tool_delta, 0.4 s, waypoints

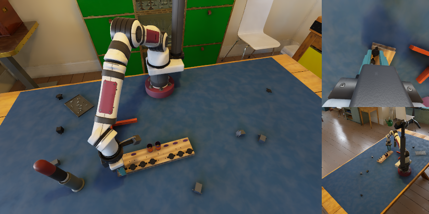R -165 583 184, -2 100 -1, -43 0 91, 22. Camera 614, -2 77 64, 100 3 0

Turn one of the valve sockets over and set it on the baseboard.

R500499497500500500497
